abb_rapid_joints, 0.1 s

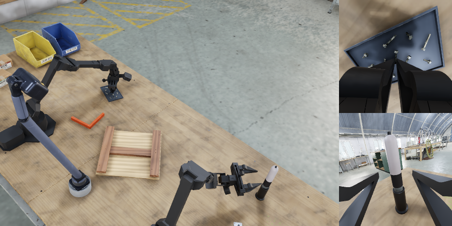R joints 1 15 127 -130 64 -22, 531 -599 162, 74 -67 0, -67 -74 -9, 60. L joints 6 37 75 0 68 -39, 563 413 15, 0 0 -100, 71 70 0, 2. Camera -453 -778 1339, 59 43 -69, 66 -74 10
T_ROB_R: MoveAbsJ [1.3,15.4,127.2,-130.1,63.6,-22.3], vmax, fine, tool0;
T_ROB_R: g_MoveTo 60.2;
T_ROB_L: MoveAbsJ [6.5,37.0,75.2,0.0,67.8,-39.0], vmax, fine, tool0;
T_ROB_L: g_MoveTo 1.8;

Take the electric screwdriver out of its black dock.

T_ROB_R: MoveAbsJ [-1.2,15.4,128.4,-136.2,62.2,-23.2], vmax, fine, tool0;
T_ROB_L: g_MoveTo 0.0;
